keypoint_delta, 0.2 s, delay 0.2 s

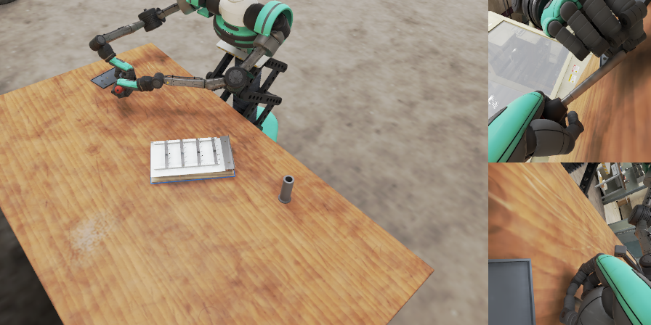R -485 1111 1475, 4 92 -40, 99 1 11, 0, tips 18 40 106, 19 52 108, 7 45 63, -10 43 56, -22 41 51. L -506 1086 1338, -59 73 -35, 80 47 -37, 0, tips 35 -64 103, 20 -38 67, 6 -36 68, -9 -32 63, -22 -31 61. Base. Camera 1115, 4 74 67, 100 -6 0

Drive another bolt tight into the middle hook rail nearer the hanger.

R501500500499499499499499499t500504498i501494496m500500500r500500500l500500500 L498504506501501501501501501t499499499i501492489m500490491r499491491l501491488 B500500500
